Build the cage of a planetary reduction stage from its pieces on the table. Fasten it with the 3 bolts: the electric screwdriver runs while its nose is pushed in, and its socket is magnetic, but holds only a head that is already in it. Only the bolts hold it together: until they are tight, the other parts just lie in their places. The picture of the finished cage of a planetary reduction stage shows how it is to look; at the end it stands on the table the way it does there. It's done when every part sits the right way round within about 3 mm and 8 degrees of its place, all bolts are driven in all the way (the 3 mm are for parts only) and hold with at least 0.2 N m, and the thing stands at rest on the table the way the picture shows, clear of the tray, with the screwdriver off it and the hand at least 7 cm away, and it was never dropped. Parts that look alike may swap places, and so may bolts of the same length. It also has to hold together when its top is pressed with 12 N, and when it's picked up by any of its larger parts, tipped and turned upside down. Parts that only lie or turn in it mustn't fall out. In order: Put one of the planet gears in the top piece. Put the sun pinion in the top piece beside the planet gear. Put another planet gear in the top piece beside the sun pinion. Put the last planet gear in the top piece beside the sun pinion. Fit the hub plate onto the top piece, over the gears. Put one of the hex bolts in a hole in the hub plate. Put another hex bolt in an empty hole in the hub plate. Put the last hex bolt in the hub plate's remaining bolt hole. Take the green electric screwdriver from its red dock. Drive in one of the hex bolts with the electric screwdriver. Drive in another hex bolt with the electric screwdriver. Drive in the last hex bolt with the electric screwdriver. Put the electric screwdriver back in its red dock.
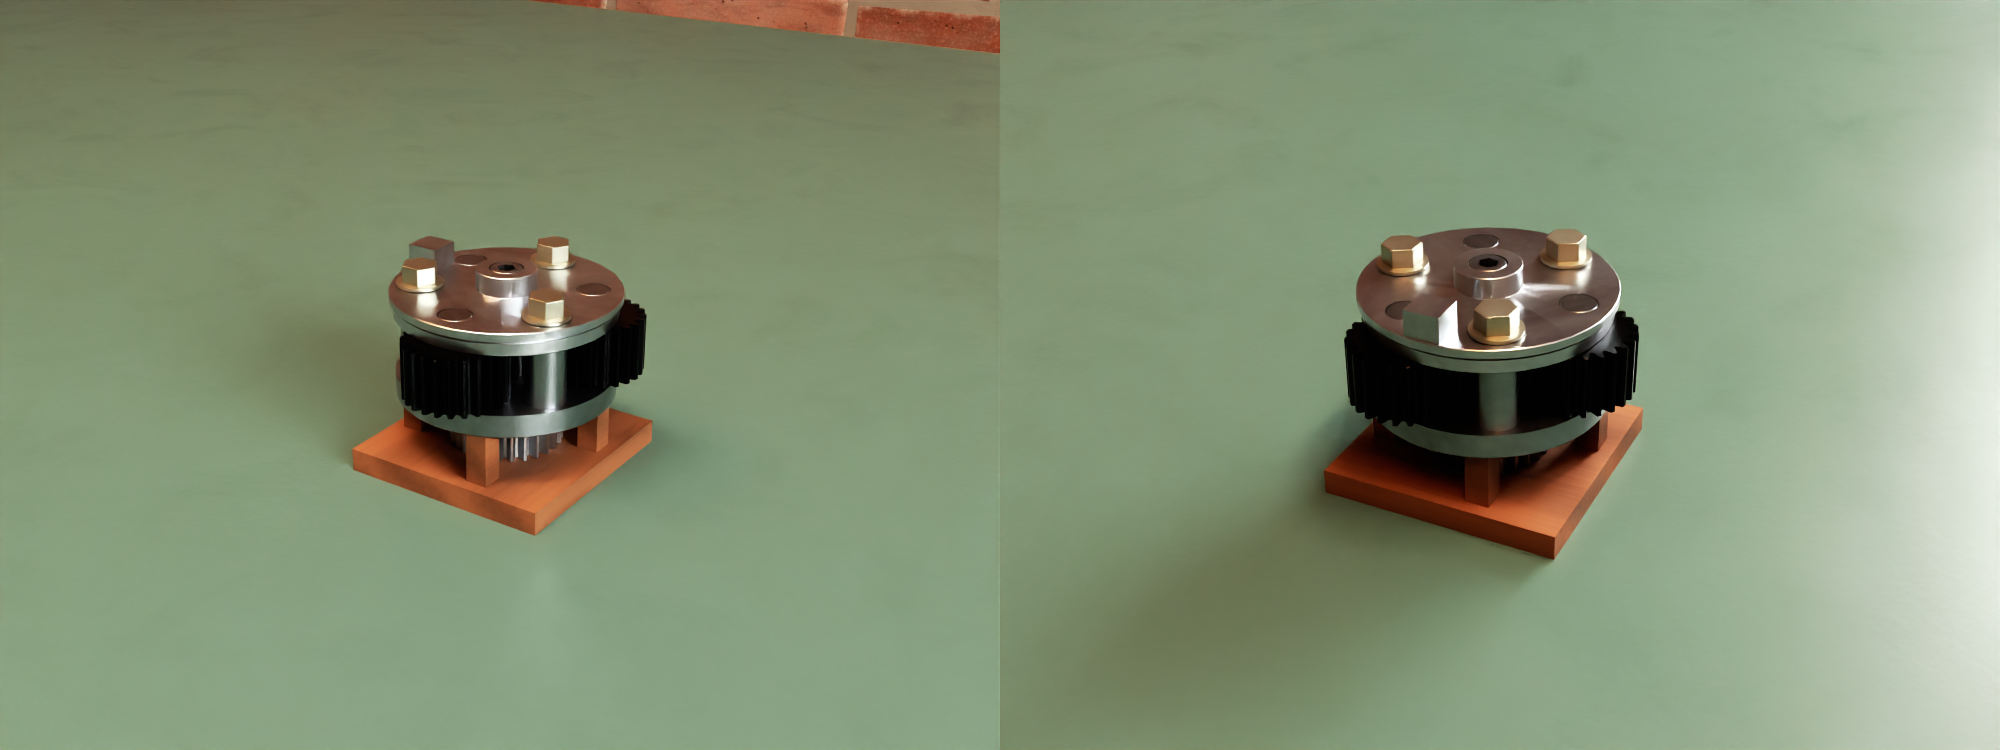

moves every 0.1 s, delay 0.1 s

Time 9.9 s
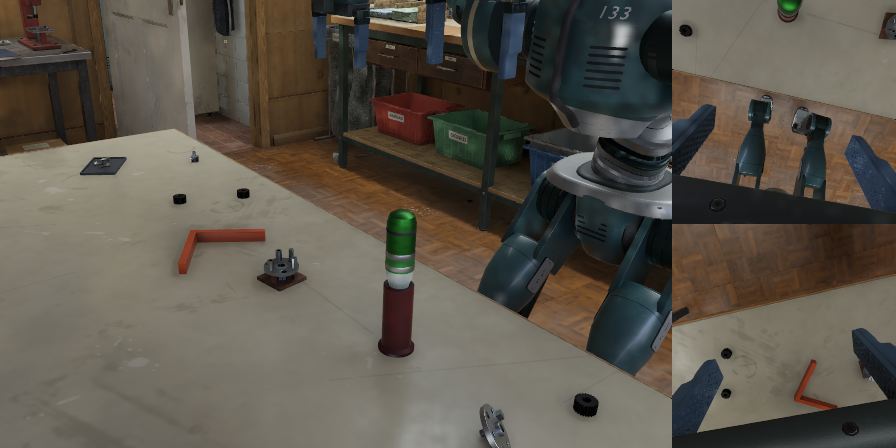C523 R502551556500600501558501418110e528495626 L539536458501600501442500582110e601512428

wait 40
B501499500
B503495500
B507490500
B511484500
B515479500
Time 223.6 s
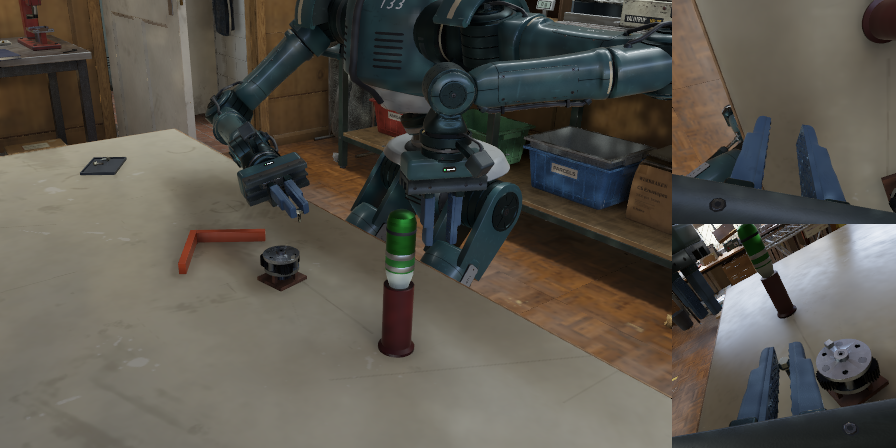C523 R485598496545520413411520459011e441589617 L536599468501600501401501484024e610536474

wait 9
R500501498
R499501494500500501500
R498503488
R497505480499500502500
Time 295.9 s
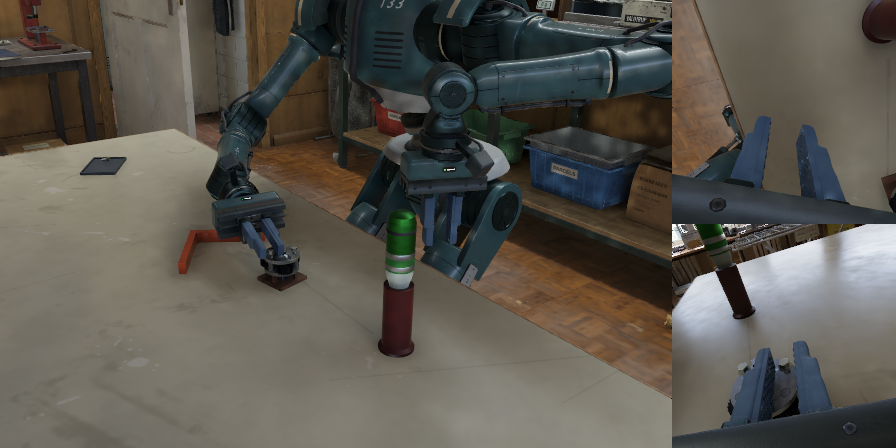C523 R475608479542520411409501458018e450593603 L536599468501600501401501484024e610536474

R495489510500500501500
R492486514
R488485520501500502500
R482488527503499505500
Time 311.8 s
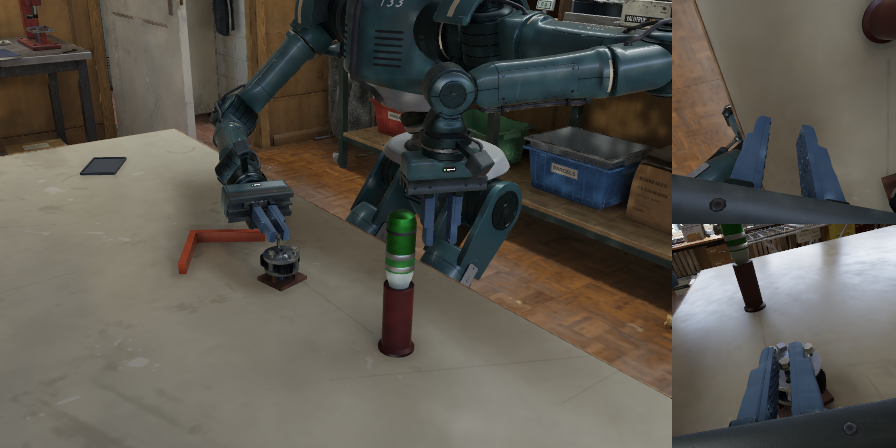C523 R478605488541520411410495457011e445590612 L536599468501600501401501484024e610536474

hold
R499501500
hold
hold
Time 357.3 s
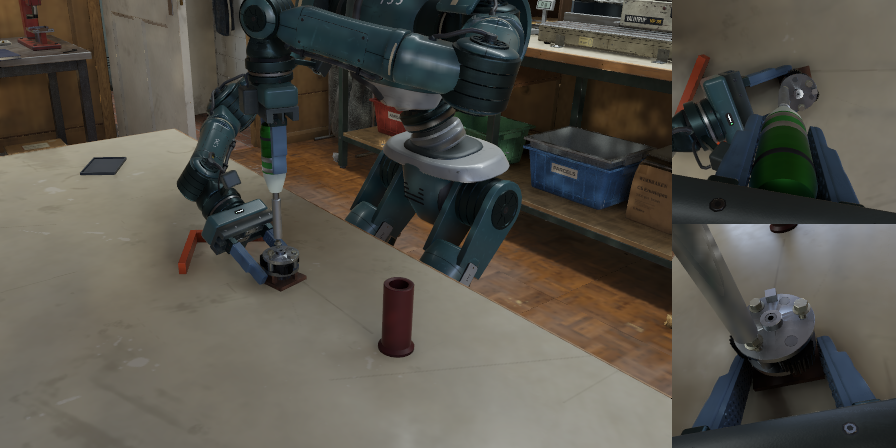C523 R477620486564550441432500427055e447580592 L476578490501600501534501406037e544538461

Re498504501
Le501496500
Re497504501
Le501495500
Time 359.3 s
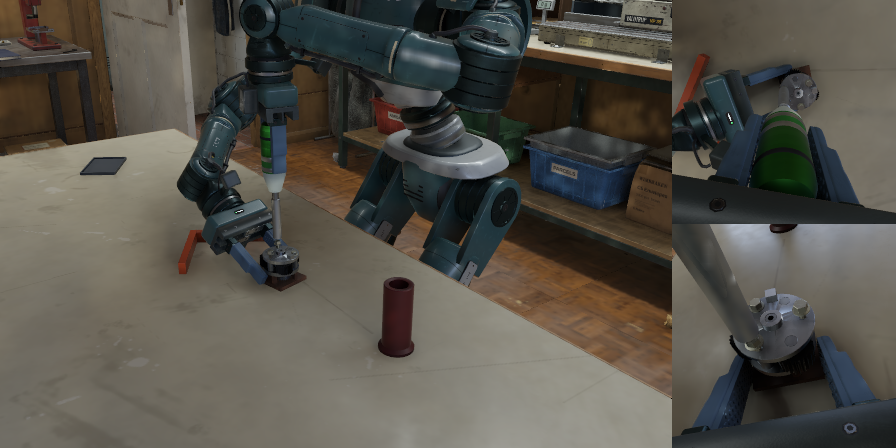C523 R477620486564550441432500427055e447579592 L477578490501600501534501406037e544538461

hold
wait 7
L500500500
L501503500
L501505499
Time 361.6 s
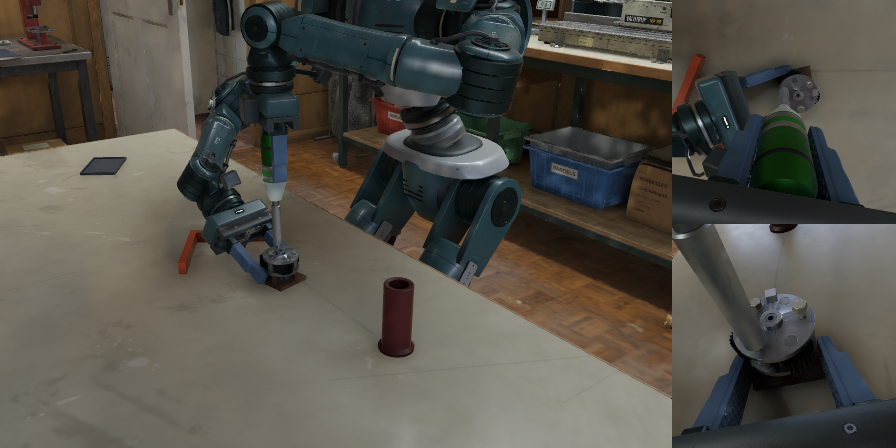C523 R477620486564550441432500427055e447579592 L477582490501600501534500406037e545539461

L501506500
hold
hold
L500505501
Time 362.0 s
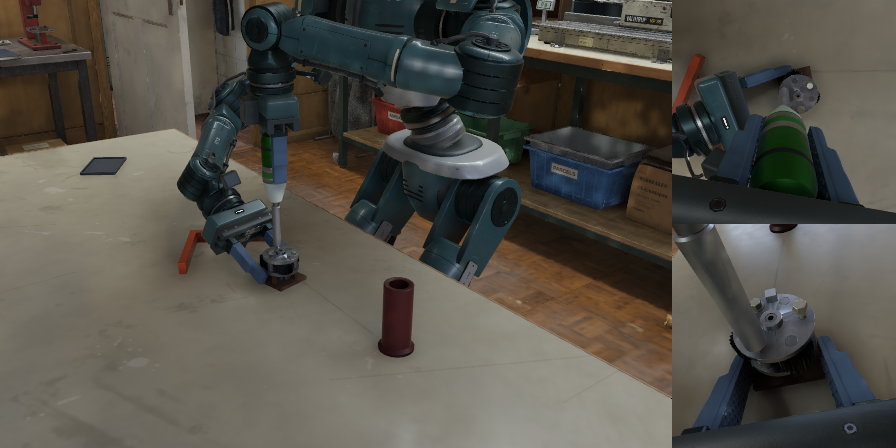C523 R477620486564550441432500427055e447579592 L477582490501600501534501406037e545540461

L500506501
hold
hold
L501506500
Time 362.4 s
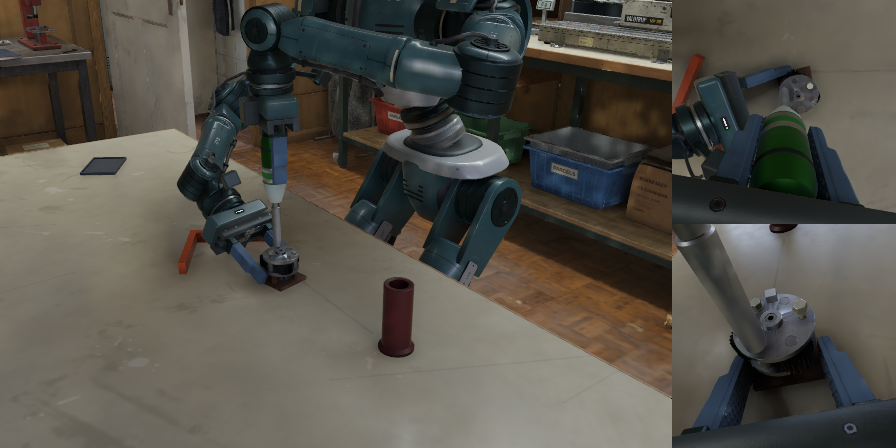C523 R477620486564550441432500427055e447579592 L477582490501600501534500406037e545540461

hold
hold
L500506500
hold
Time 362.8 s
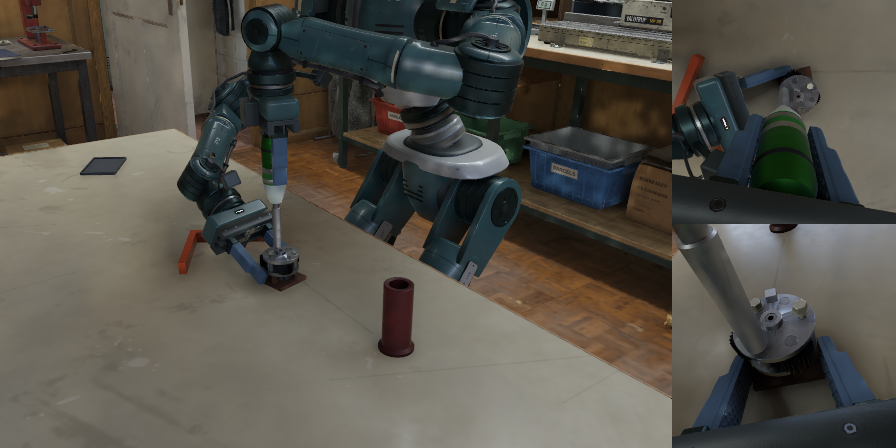C523 R477620486564550441432500427055e447579592 L477583490501600501535500406037e545540461

L500506500
hold
L501506500
hold
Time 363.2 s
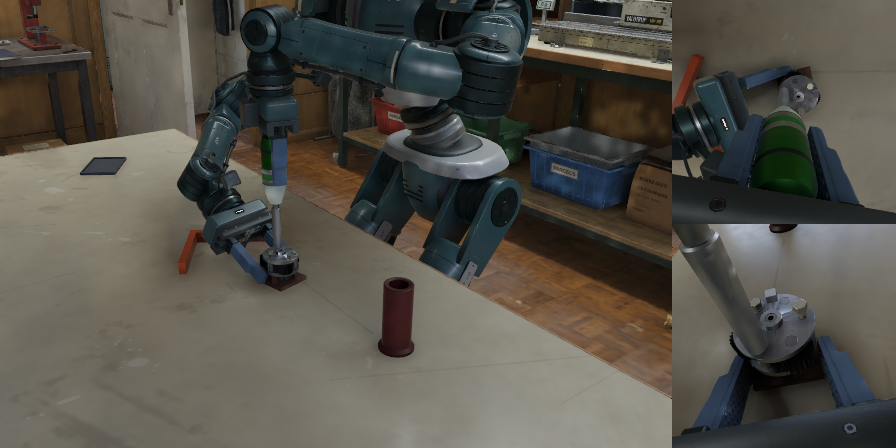C523 R477620486564550441432500427055e447579592 L477583490501600501534500406037e545540461

L500506500
L500506500
hold
L501506500
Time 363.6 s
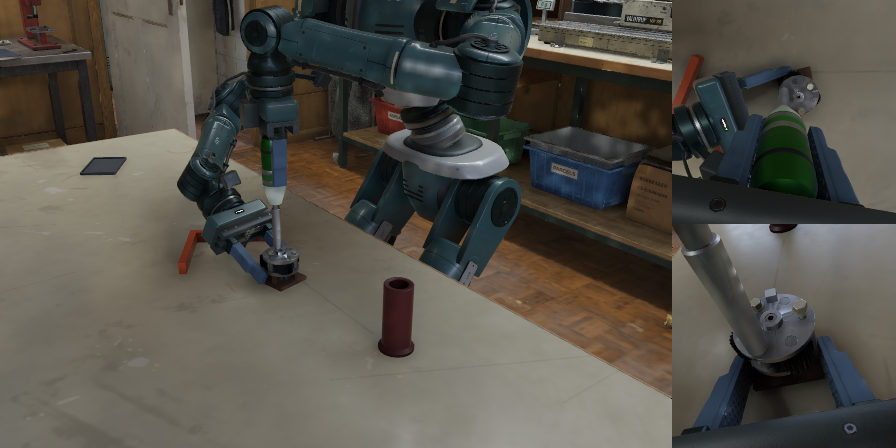C523 R477620486564550441432500427055e447579592 L477583490501600501534500406037e545540461

hold
L500506500
hold
hold
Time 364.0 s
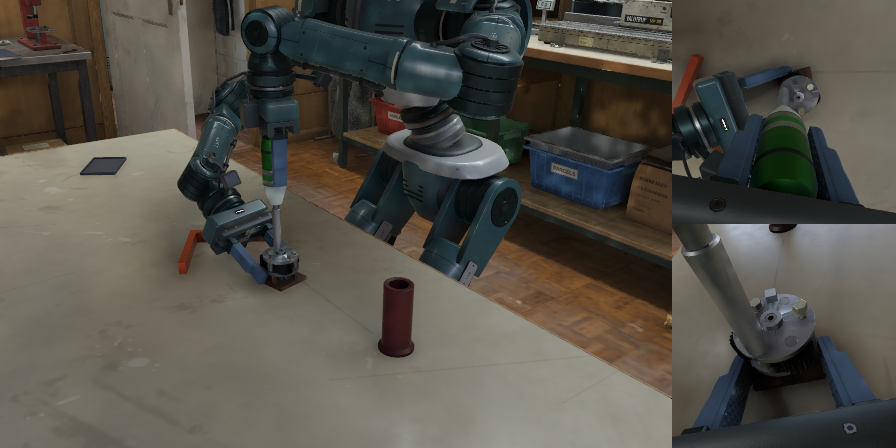C523 R477620486563550441432500427055e447579592 L477583490501600501535500406037e545540461

Le497527504
hold
hold
hold
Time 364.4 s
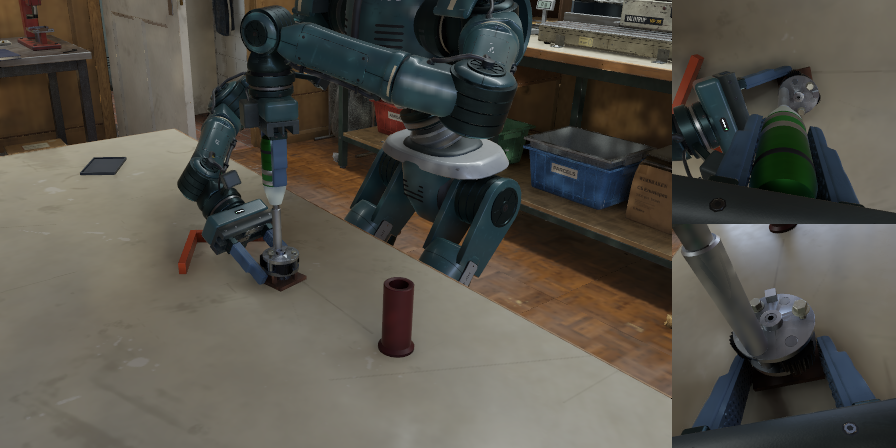C523 R477620486563550441432500427055e447580592 L477583490501600501534500406037e544546462

R500500500500500500500
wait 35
L500505500
L500503500e501497499
L500499500
L500494500e501490499
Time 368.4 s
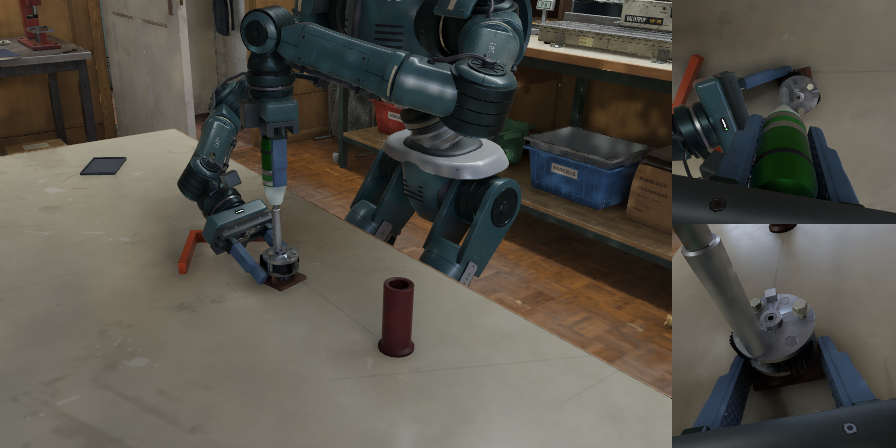C523 R477620486563550441432500427055e447580592 L477583490501600501534500406037e544546462

L500491499
L499486496e500486498
Re498503501 L498485490e501483498
L496489484
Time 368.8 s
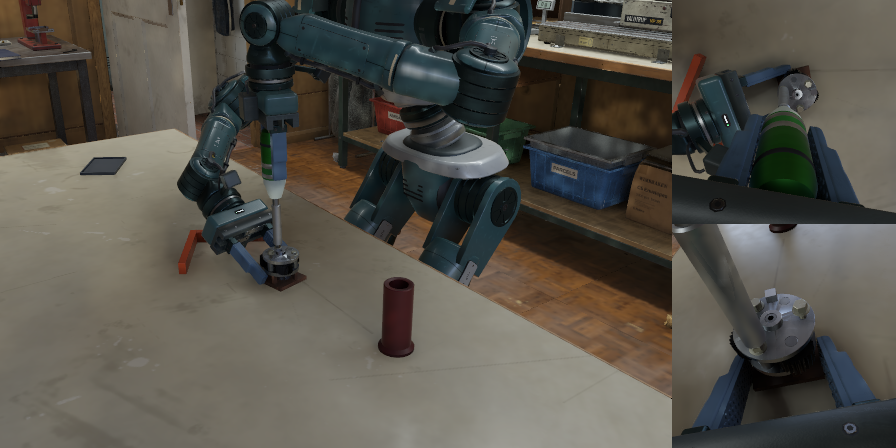C523 R477620485563550441432500427055e447580592 L476579489501600501534501406037e544540461

L496495483500499500500
L497502484
L498503489
L499503495
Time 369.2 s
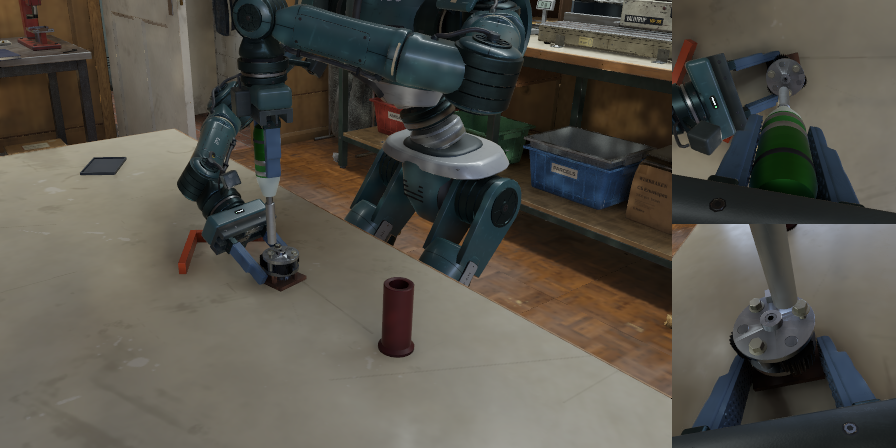C523 R477620485563550441432500427055e447579592 L475578482501600501535501406037e545539461

hold
hold
hold
hold
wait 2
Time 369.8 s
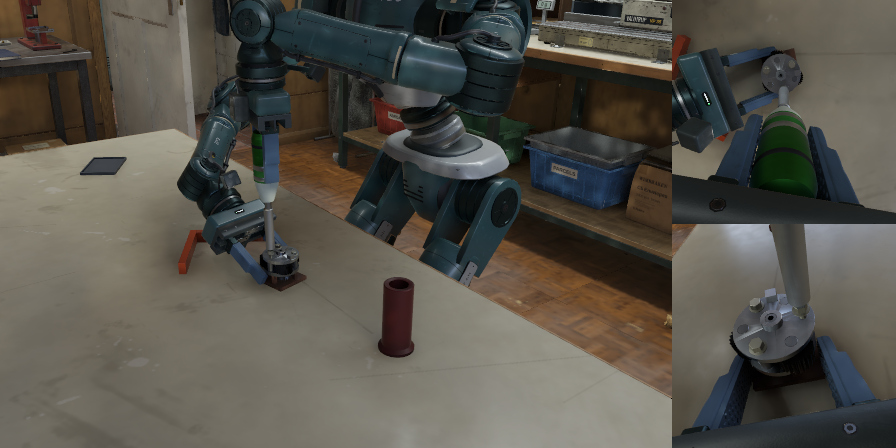C523 R477620485563550441432500427055e447579592 L474578481501600501535501406037e545539461

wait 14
L500502500
L500504500
L500506500
L500506500
L500506500
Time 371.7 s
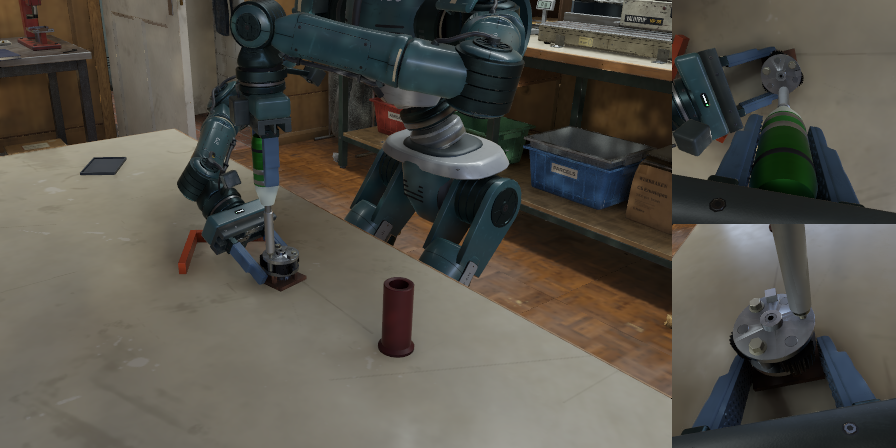C523 R477620485563550441432500427055e447579592 L474580481501600501535501406037e545540461

L500507500
L500507500
hold
hold
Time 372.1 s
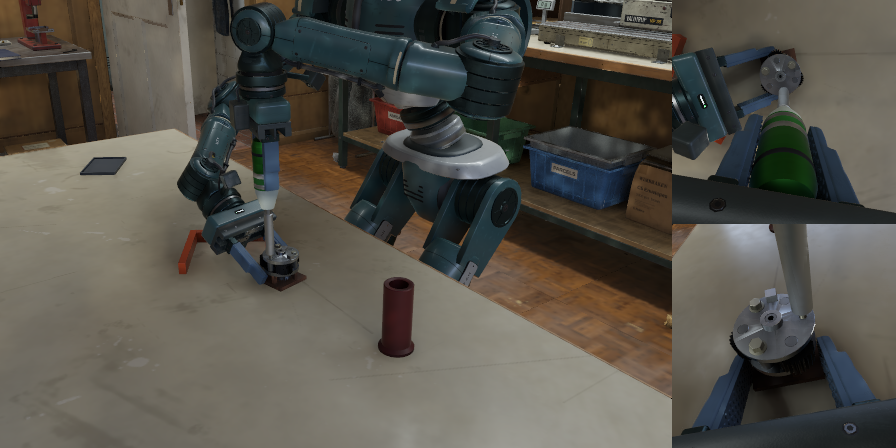C523 R477620485563550441432500427055e447579592 L474581481501600501535500406037e545540461

L500506500
hold
L500506500
hold
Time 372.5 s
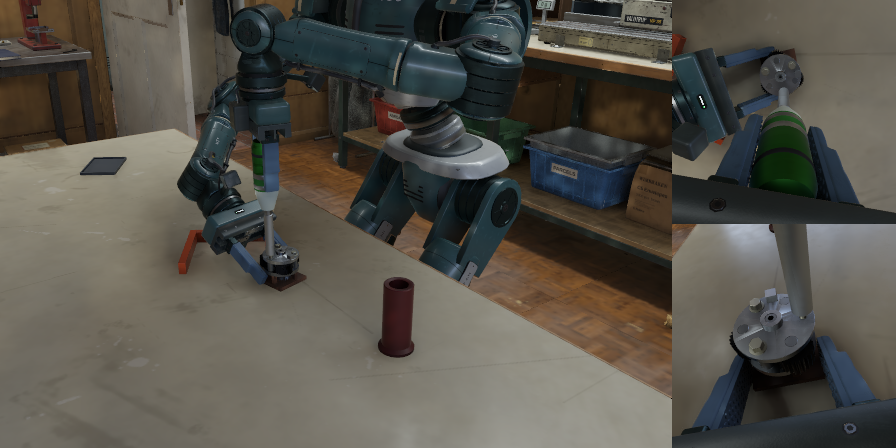C523 R477620485563550441432500427055e447579592 L474582481501600501535500406037e545540461

L500506500
hold
L500507500
hold
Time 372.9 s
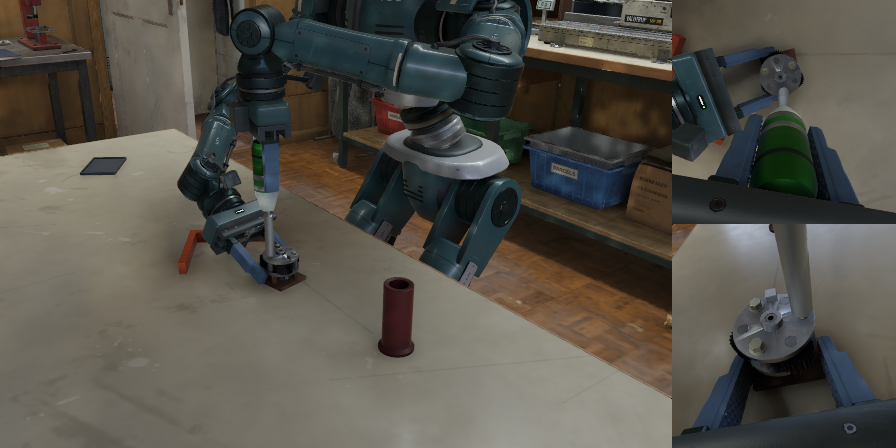C523 R477620485563550441432500427055e447579592 L474582481501600501535500406037e545540461

hold
hold
hold
hold
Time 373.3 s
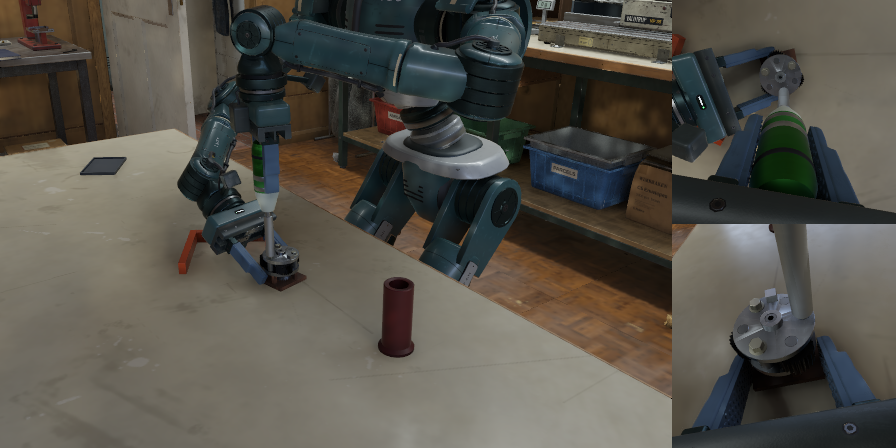C523 R477620485563550441432500427055e447580592 L474582481501600501535500406037e545540461

L500506500
L500507500
hold
hold
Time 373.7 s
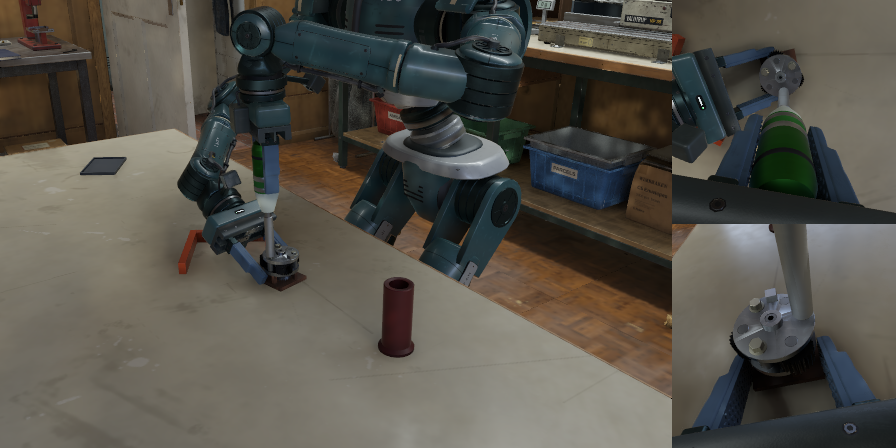C523 R477620485563550441432500427055e447579592 L474583481501600501535500406037e545541461

hold
hold
L500506500
hold
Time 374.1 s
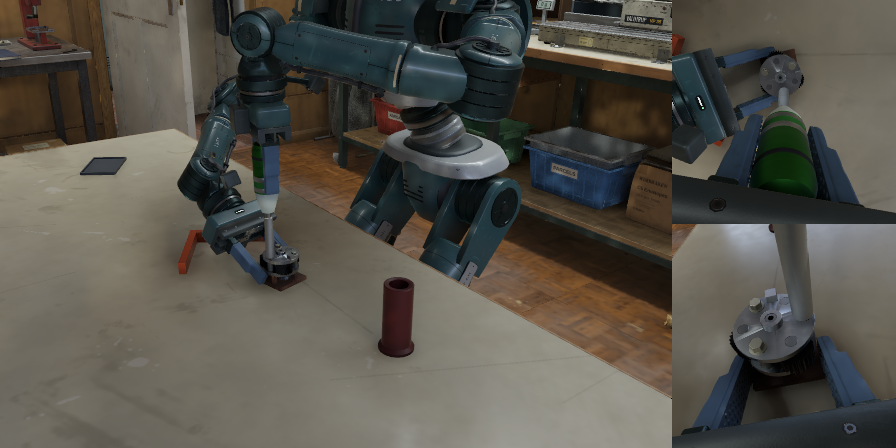C523 R477620485563550441432500427055e447580592 L474583481501600501535500406037e545541461

L500506500
L500507500
hold
hold
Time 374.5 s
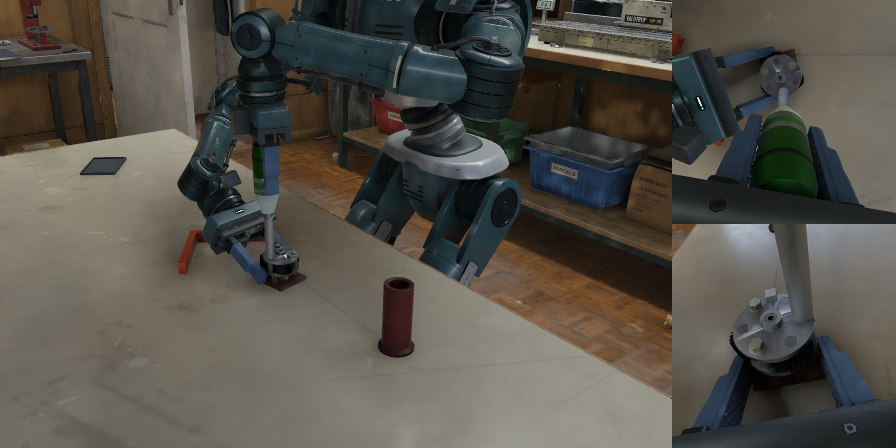C523 R477620485563550441432500427055e447580592 L474583481501600501535500406037e545541461

hold
hold
hold
hold
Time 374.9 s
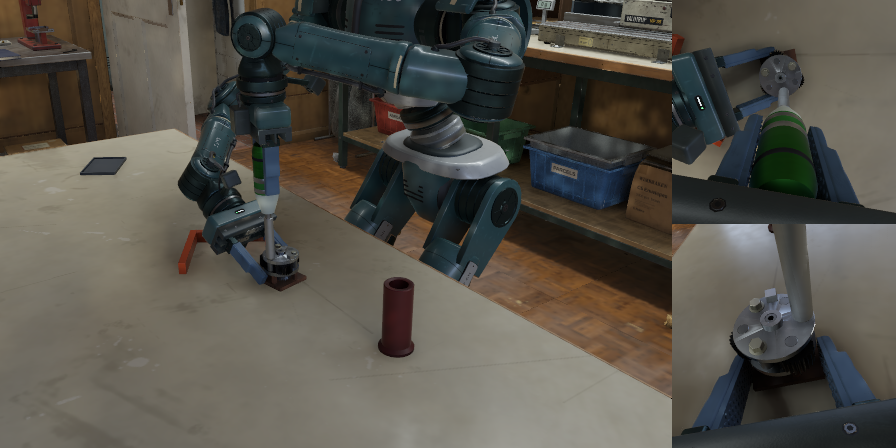C523 R477620485563550441431500427055e447580592 L474583481501600501535500406037e545541461

hold
Le498521503
hold
hold
hold
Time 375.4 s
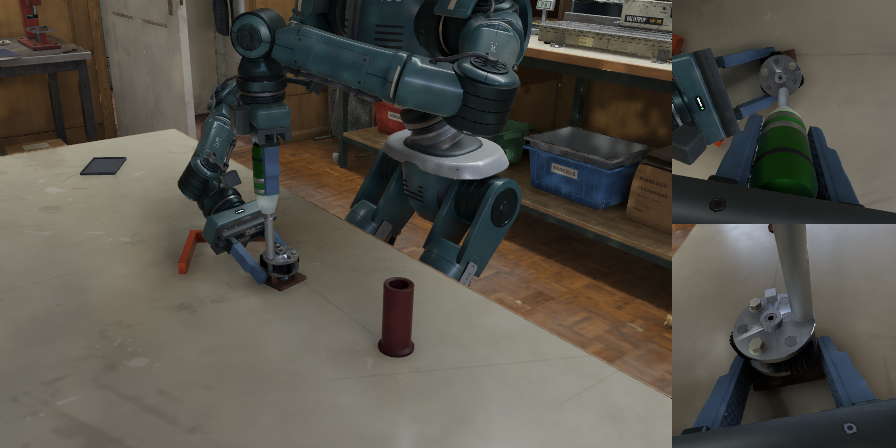C523 R477620485563550441431500427055e447580592 L474583481501600501535500406037e544545462

hold
hold
hold
hold
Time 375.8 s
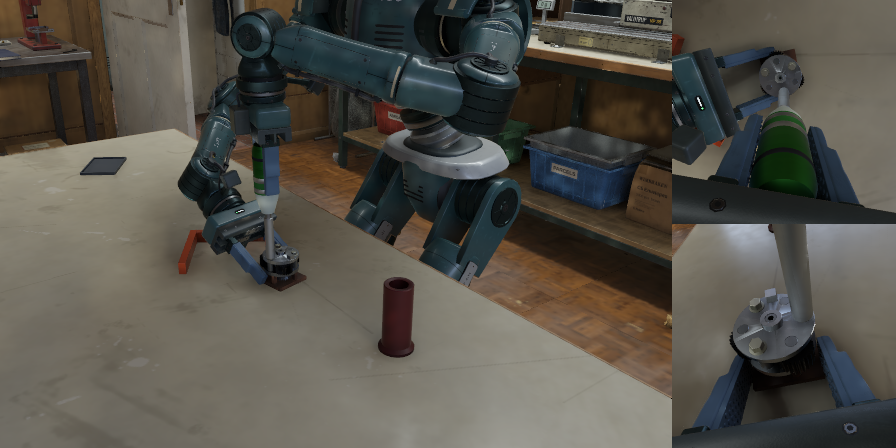C523 R477620485563550441431500427055e447580592 L474583481501600501535500406037e544545462

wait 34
L500505501
L500504501
L500500501
L500495500e500494499
L501490499e502488498
L504484496e505482497
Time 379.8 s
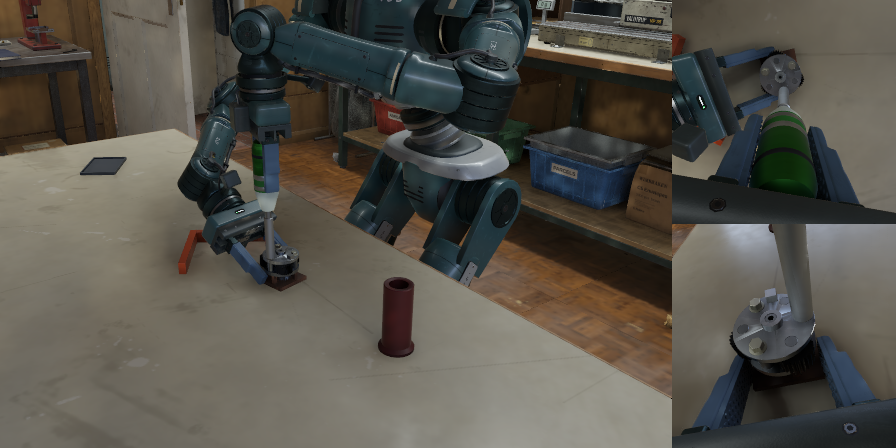C523 R477620485563550441432500427055e447580592 L474581481501600501535501406037e545543462

L512478489e512477496
L520477481
L527479474
L533482468
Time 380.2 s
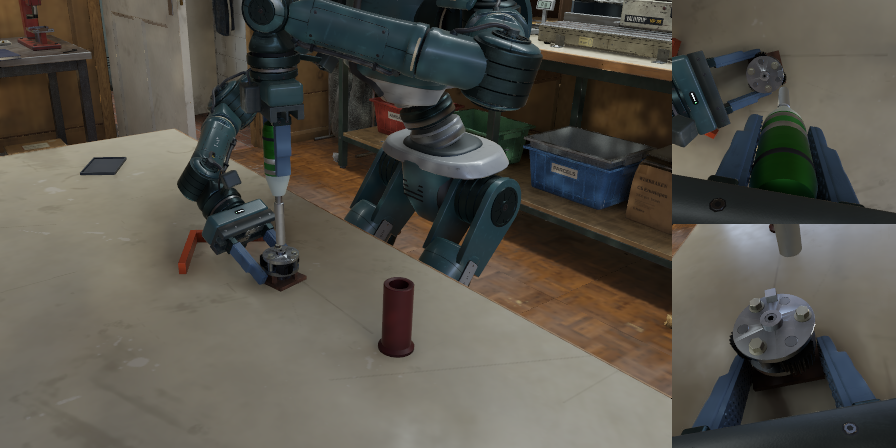C523 R477620485563550441432500427055e447579592 L480573475501600501535501406037e550537460

L537486465
L539491464
L539494464
L540494464
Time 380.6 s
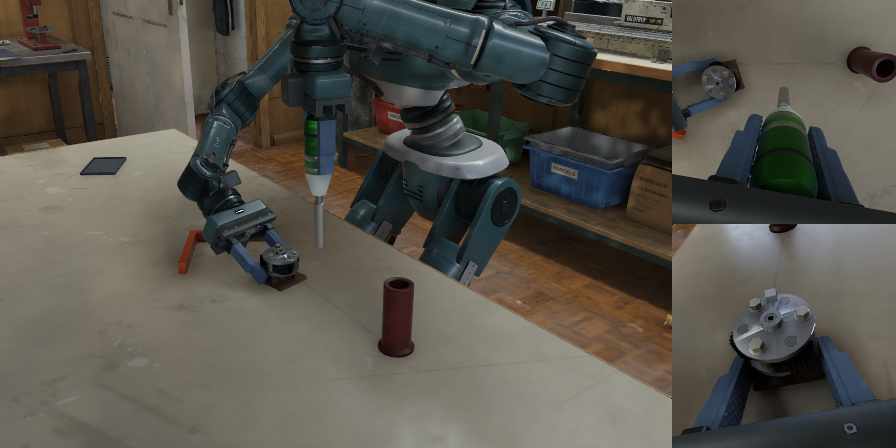C523 R477620485563550441432500427055e447579592 L498568458501600502535501406037e569535459

L539493464
L537492464
L534494468
L528497474
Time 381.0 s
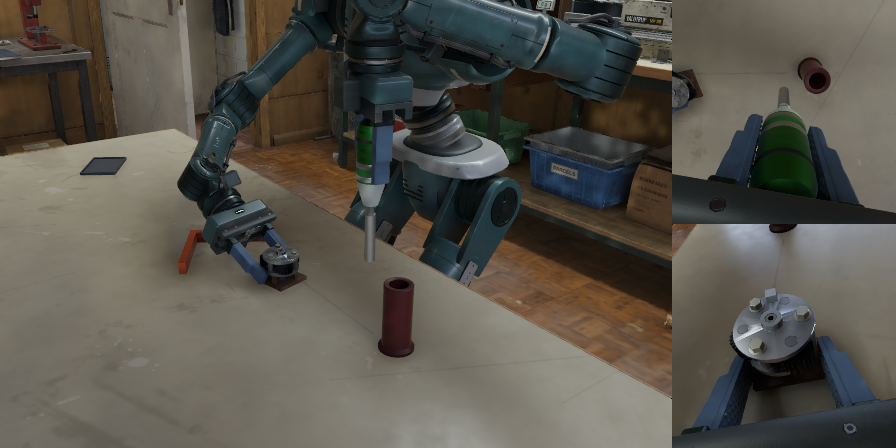C523 R477620485563550441432500427055e447579592 L513566443500600502535502406037e582534461

L519500482
L509502491
L504503497
hold
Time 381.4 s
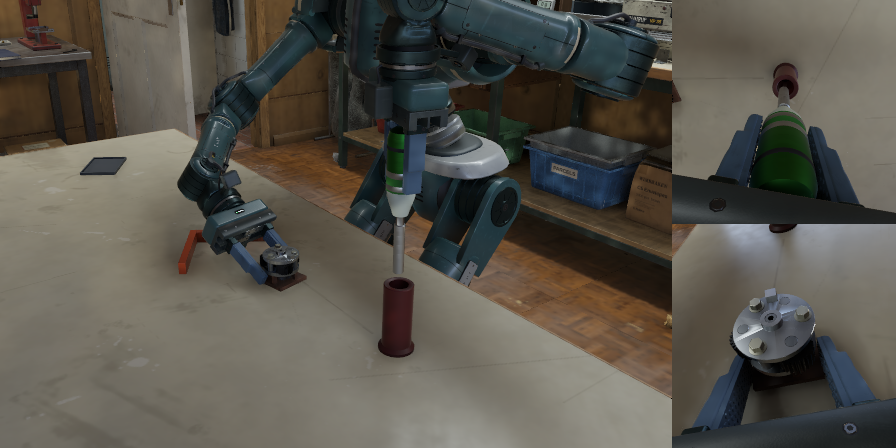C523 R477620485563550441432500427055e447579592 L519566437501600502535501406037e585534462

L500500500
hold
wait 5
R500500500500500500527
hold
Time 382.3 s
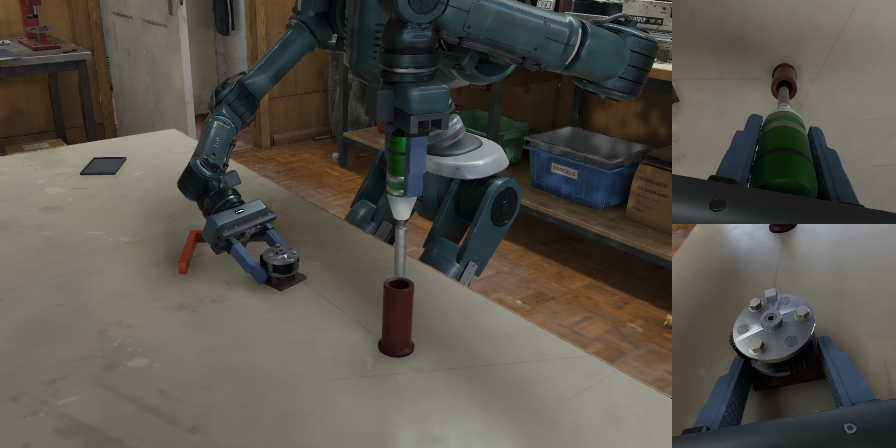C523 R477620485563550441432500427057e447579592 L519567437501600502535501406037e586534462

hold
hold
hold
hold
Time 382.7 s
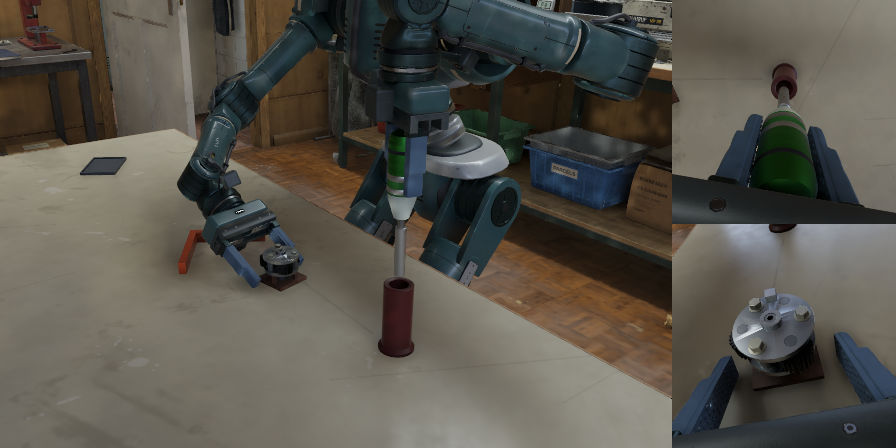C523 R477620485563550441432500427082e447579592 L519567437501600502535501406037e586534462

hold
R499499502 L500500500
R497497504 L500502500
R494495506 L500506500
R491493508 L500509501
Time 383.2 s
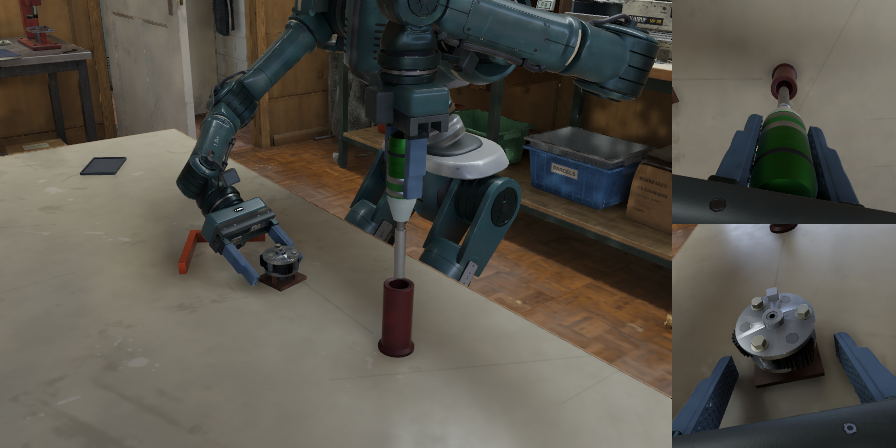C523 R476619487563550441432500427082e446579593 L519568437501600502535501406037e586535462

R488487510 L500512501
R486481513 L500515500
R484473515 L500518500
R483467516 L500520500
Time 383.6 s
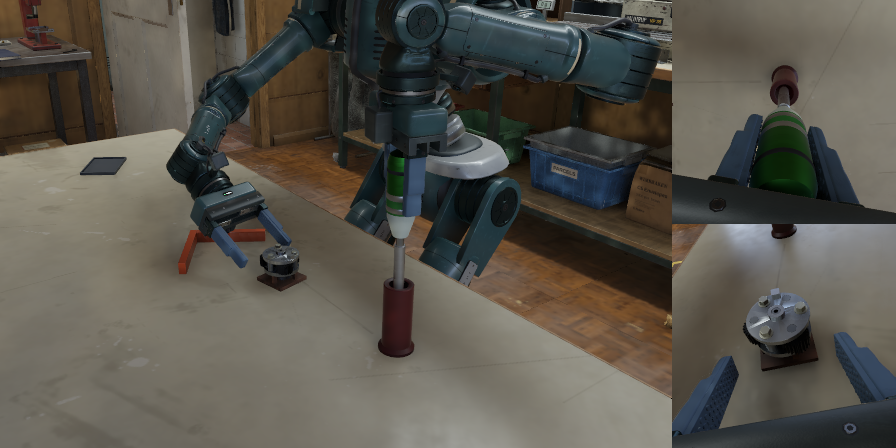C523 R470611492563550441432500427082e440576599 L519575437501600502535501406037e587536463

R482462517 L500523500
R482462518 L500524500
R483464516 L500523501
R484467514 L500519501
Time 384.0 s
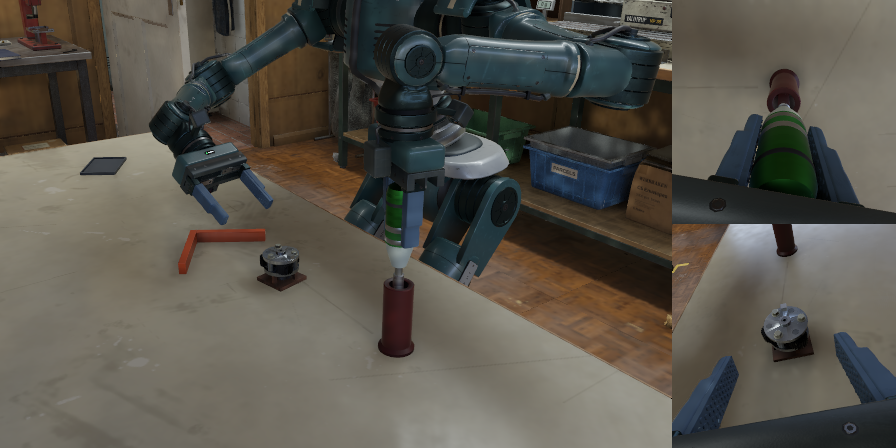C523 R463596500563550441432500427082e432569607 L519586438501600502535501406037e588538463

R488476510 L500513500
R493486507 L500508500
R497493503 L500503500
hold
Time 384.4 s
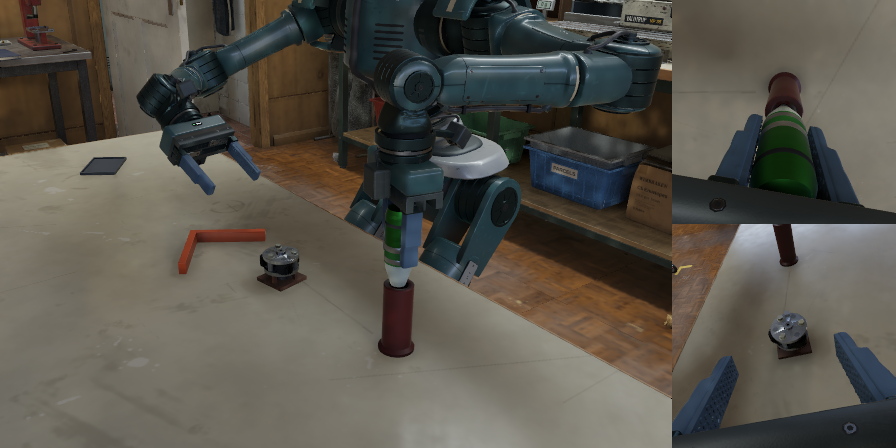C523 R459588503563550441432500427082e430566610 L519590438501600502535501406037e589538463

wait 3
L500499500
L500500500
L500502500
L500503500
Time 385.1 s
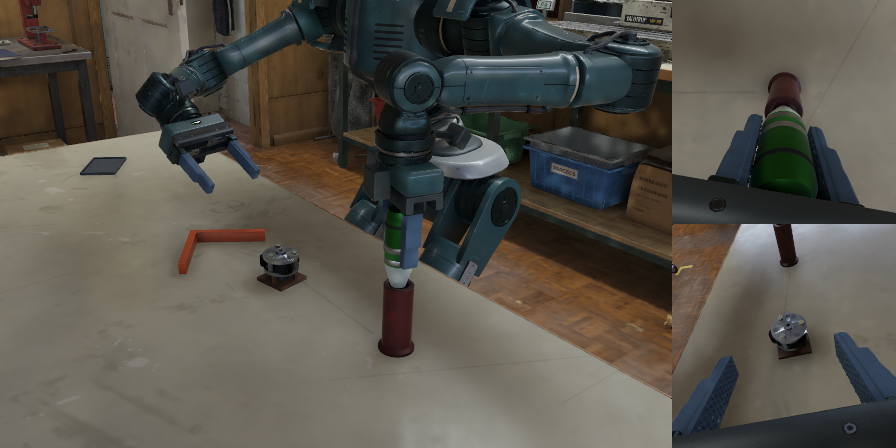C523 R459588503563550441432500427082e430566610 L519590438501600502535501406037e589538463

L500503500
L500502500
L500502500
L499502500
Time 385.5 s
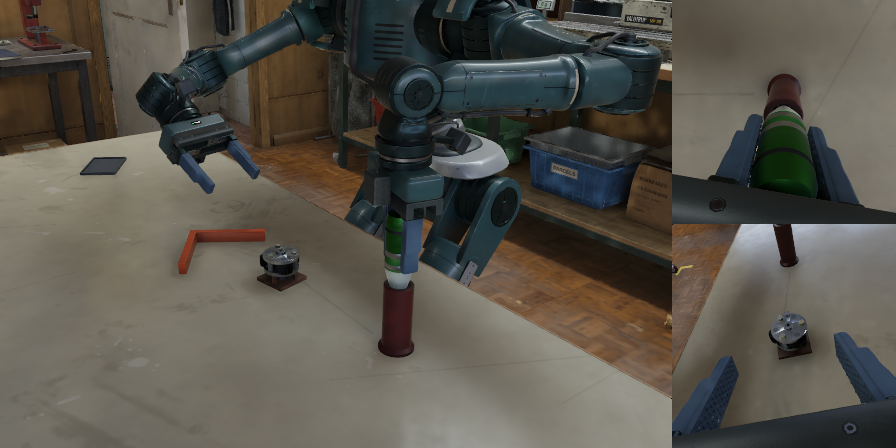C523 R459588503563550441432500427082e430566610 L519592438501600502535501406037e589539463

L499502500
L499502500
hold
hold
L500502500
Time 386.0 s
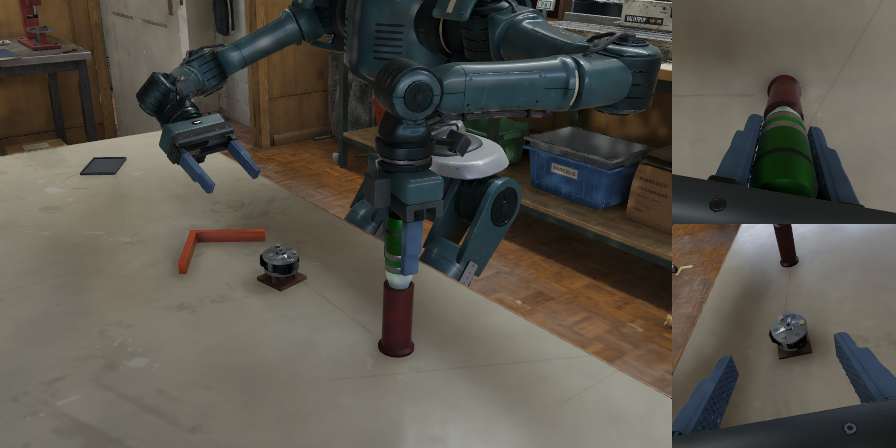C523 R459588503563550441432500427082e430566610 L519592438501600502535501406037e589539463

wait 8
Le498510500
L500503500501500499527
hold
hold
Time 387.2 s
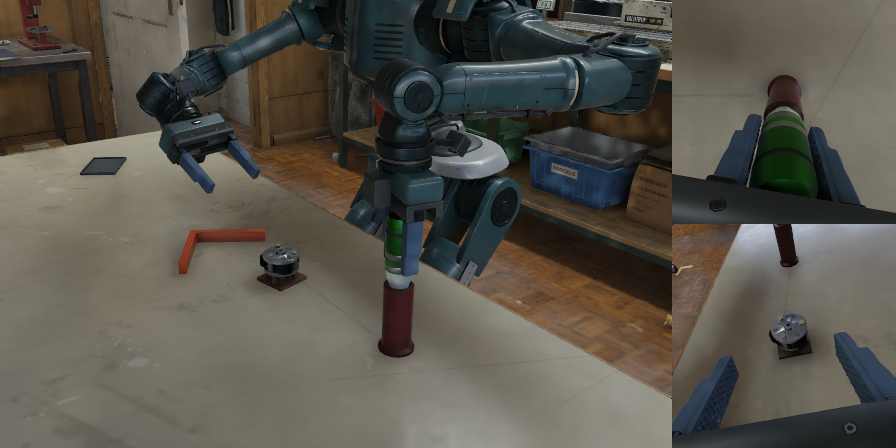C523 R459588503563550441432500427082e430566610 L519593438502600502535501406043e589539463

hold
hold
hold
L500499500
L500495500
